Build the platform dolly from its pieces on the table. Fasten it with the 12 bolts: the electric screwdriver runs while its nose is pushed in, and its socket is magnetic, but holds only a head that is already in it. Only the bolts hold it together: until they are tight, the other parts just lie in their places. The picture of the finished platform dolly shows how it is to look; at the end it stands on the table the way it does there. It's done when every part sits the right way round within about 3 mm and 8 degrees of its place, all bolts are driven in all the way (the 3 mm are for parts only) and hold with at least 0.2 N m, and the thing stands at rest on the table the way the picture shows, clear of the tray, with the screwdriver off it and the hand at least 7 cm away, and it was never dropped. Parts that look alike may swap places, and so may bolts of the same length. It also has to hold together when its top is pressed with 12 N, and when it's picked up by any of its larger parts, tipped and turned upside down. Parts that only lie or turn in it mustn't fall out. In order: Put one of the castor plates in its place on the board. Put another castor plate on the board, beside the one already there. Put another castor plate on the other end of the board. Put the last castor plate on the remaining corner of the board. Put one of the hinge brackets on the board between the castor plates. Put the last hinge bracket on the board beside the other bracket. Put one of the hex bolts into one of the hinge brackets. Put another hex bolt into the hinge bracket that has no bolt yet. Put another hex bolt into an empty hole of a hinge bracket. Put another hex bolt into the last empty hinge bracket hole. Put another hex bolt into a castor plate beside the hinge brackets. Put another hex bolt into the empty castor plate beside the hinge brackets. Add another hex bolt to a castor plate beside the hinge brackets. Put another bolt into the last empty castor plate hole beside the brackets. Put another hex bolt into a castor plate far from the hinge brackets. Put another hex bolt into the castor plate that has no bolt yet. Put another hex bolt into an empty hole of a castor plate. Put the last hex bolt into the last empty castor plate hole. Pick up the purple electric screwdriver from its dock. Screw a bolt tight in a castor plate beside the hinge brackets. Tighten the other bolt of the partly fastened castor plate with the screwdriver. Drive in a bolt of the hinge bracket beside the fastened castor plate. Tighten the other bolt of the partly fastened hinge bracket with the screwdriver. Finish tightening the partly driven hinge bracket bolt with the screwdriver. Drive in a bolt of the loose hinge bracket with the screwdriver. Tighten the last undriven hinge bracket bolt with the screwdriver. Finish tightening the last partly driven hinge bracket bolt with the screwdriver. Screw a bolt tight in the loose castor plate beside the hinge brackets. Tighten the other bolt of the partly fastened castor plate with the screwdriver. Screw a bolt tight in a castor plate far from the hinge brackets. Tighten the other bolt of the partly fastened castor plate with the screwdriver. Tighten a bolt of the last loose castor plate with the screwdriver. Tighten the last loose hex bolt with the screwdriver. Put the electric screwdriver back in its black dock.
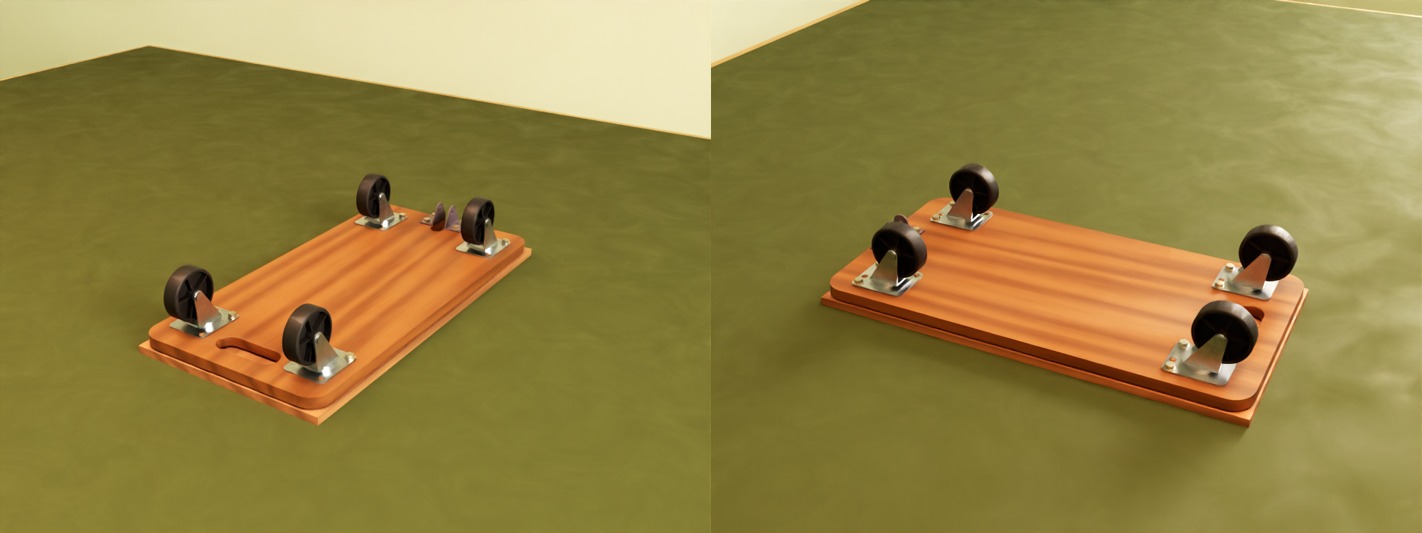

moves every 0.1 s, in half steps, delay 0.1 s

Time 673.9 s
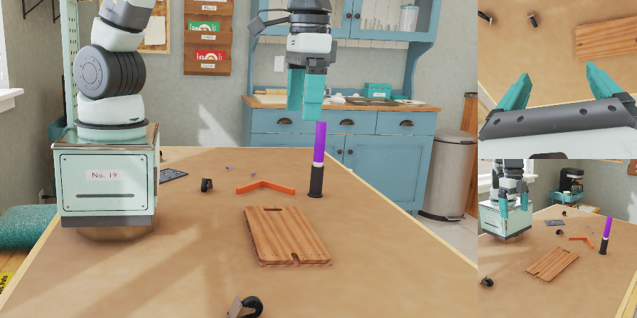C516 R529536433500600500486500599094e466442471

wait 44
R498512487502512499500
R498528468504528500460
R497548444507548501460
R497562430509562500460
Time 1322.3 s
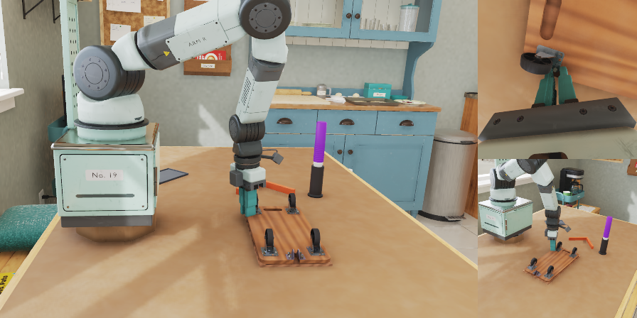C516 R511616516506600503556499417011e512489471

hold
hold
hold
hold
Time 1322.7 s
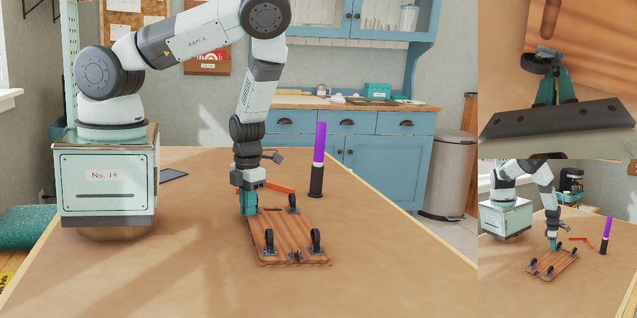C516 R511616516506600503556499417011e512489471

hold
hold
hold
hold
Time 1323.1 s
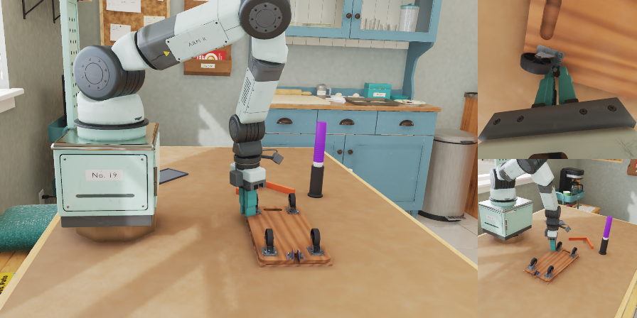C516 R511616516506600503556499417011e512489471

hold
hold
hold
hold
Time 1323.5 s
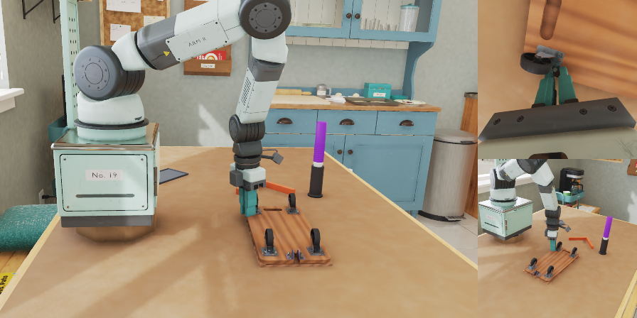C516 R511616516506600503556499417011e512489471

hold
hold
hold
hold
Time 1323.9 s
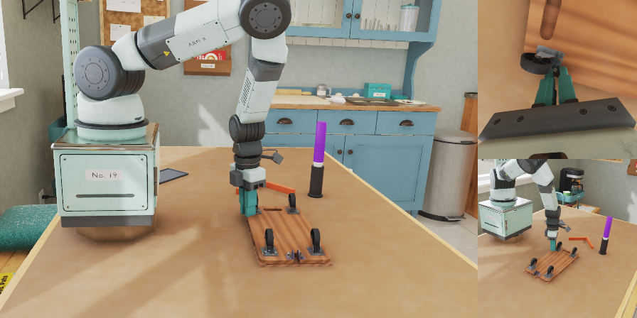C516 R511616516506600503556499417011e512489471

hold
hold
hold
hold
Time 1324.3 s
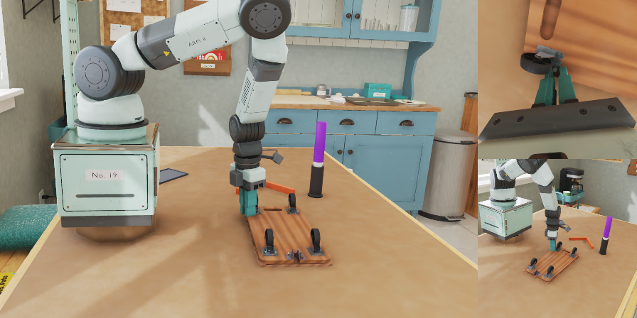C516 R511616516506600503556499417011e512489471

hold
hold
hold
hold
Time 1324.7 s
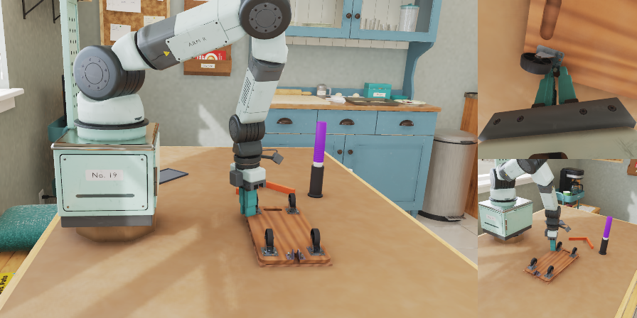C516 R511616516506600503556499417011e512489471

hold
hold
hold
hold
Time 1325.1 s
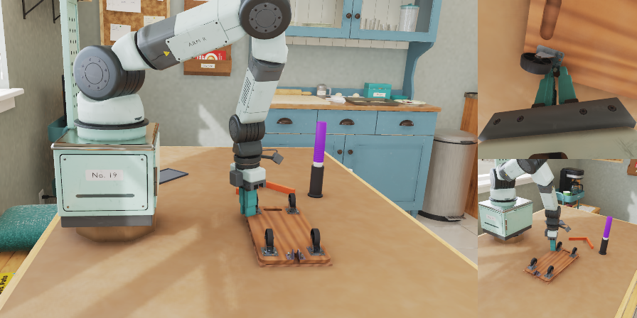C516 R511616516506600503556499417011e512489471

hold
hold
hold
hold
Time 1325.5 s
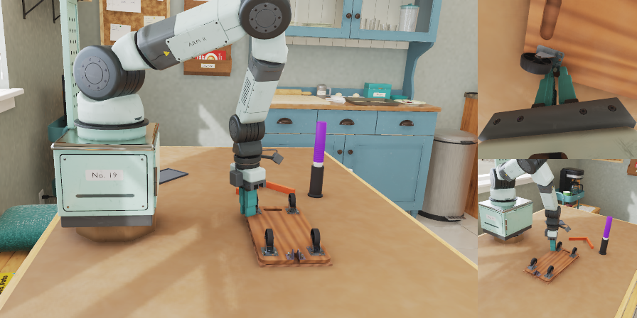C516 R511616516506600503556499417011e512489471

hold
hold
hold
hold
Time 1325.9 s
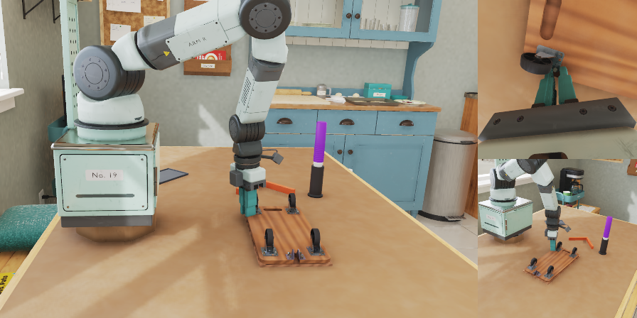C516 R511616516506600503556499417011e512489471

hold
hold
hold
hold
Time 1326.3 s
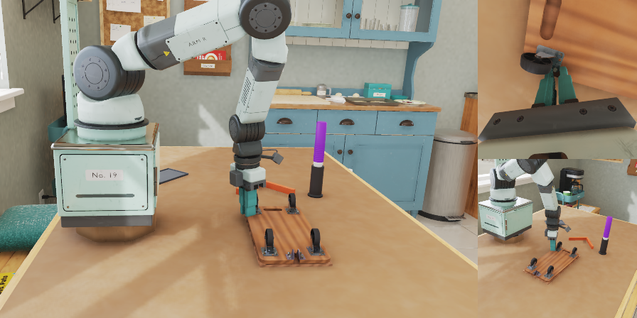C516 R511616516506600503556499417011e512489471

hold
hold
hold
hold
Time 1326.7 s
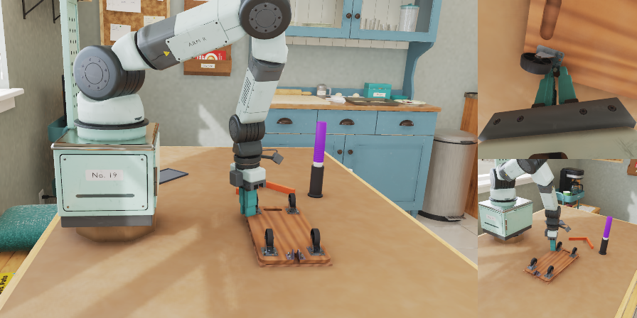C516 R511616516506600503556499417011e512489471

hold
hold
hold
hold
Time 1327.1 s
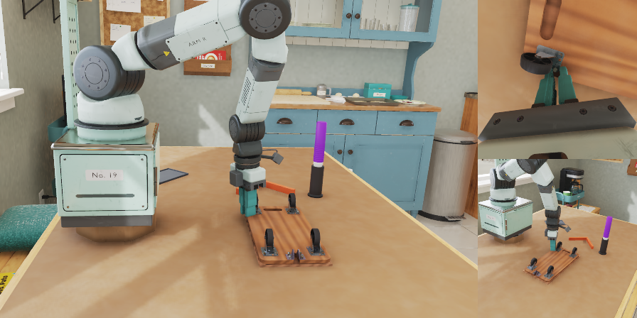C516 R511616516506600503556499417011e512489471

hold
hold
hold
hold
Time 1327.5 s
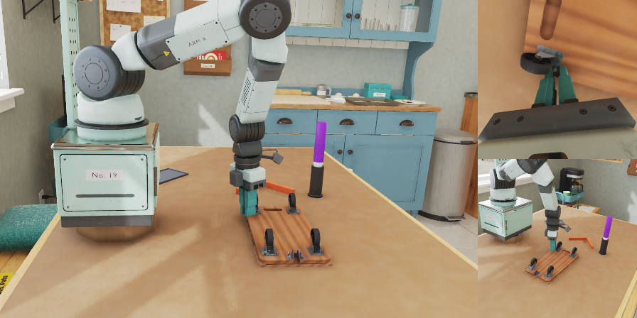C516 R511616516506600503556499417011e512489471

hold
hold
hold
hold
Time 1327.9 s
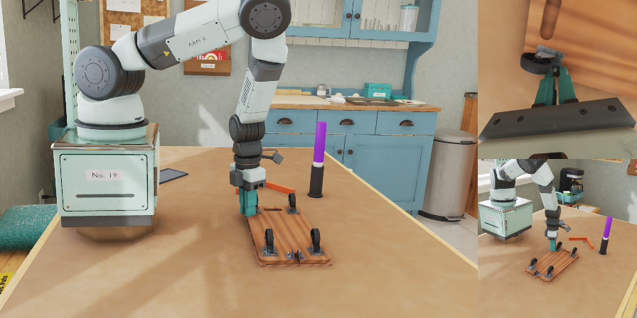C516 R511616516506600503556499417011e512489471

hold
hold
hold
hold
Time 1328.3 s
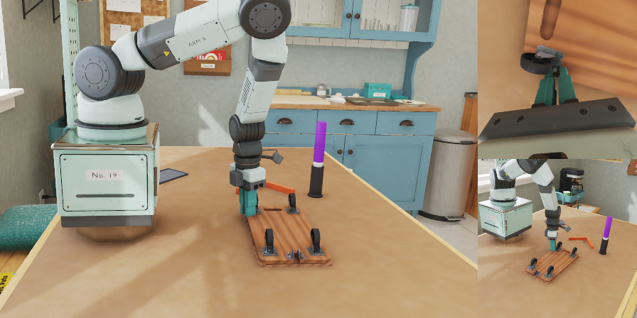C516 R511616516506600503556499417011e512489471

hold
hold
hold
hold
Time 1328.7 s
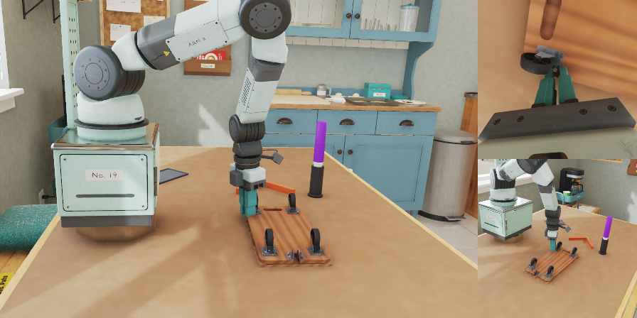C516 R511616516506600503556499417011e512489471

hold
hold
hold
hold
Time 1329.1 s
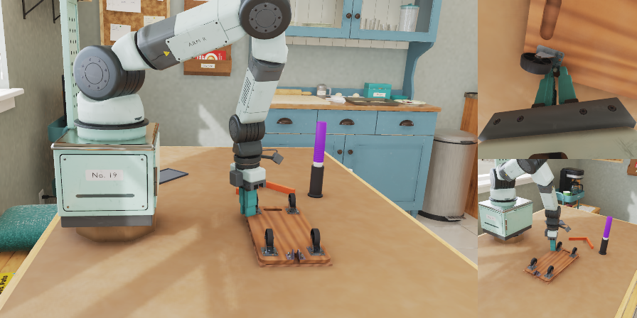C516 R511616516506600503556499417011e512489471

hold
hold
hold
hold
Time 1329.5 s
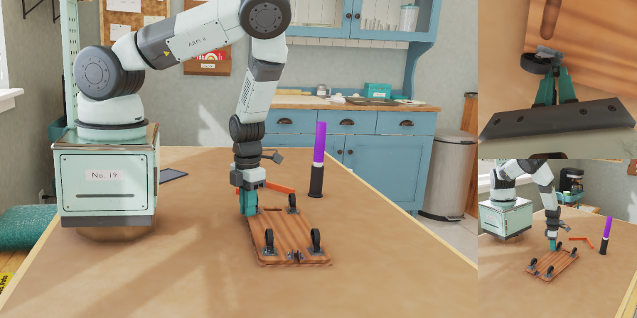C516 R511616516506600503556499417011e512489471

hold
hold
hold
hold
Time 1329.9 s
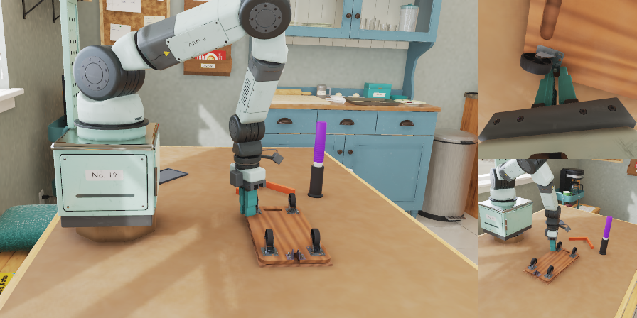C516 R511616516506600503556499417011e512489471

hold
hold
hold
hold
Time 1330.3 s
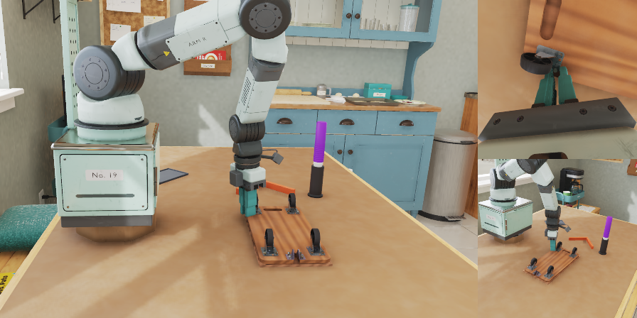C516 R511616516506600503556499417011e512489471

hold
hold
hold
hold
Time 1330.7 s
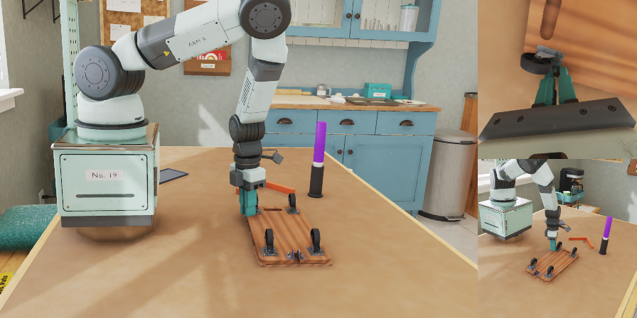C516 R511616516506600503556499417011e512489471

hold
hold
hold
hold
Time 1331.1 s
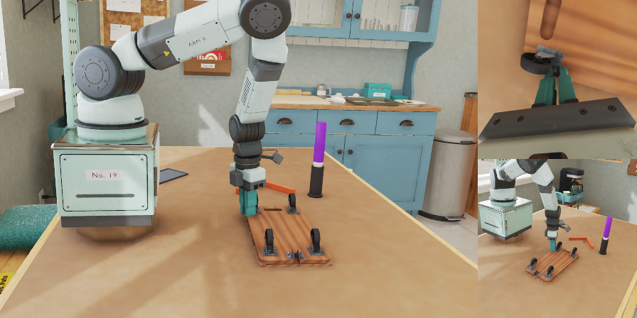C516 R511616516506600503556499417011e512489471

hold
hold
hold
hold
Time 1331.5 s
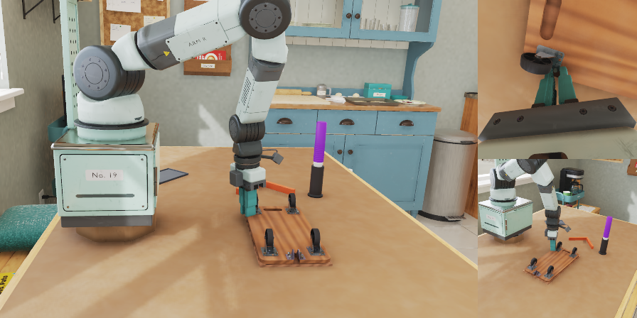C516 R511616516506600503556499417011e512489471

hold
hold
hold
hold
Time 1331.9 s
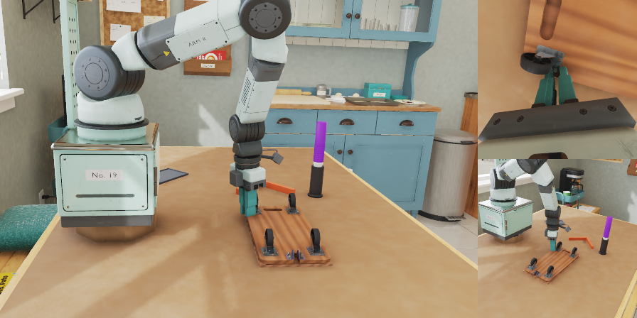C516 R511616516506600503556499417011e512489471

hold
hold
hold
hold
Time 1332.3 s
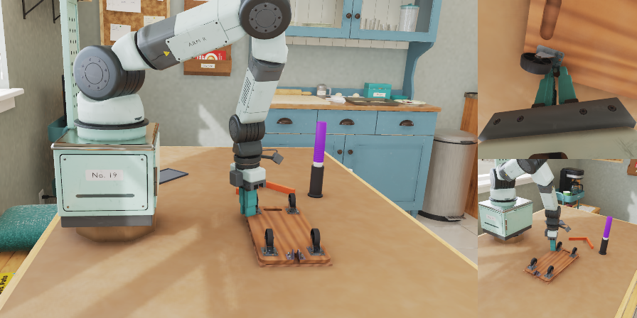C516 R511616516506600503556499417011e512489471

hold
hold
hold
hold
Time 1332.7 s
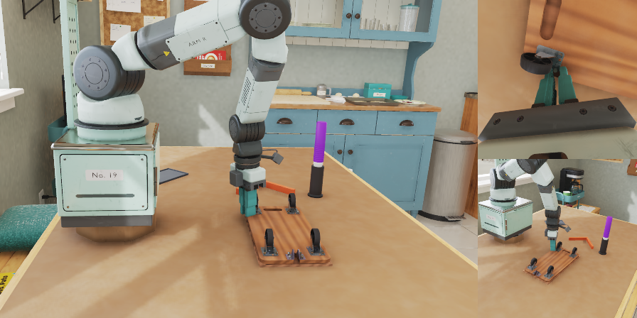C516 R511616516506600503556499417011e512489471

hold
hold
hold
hold
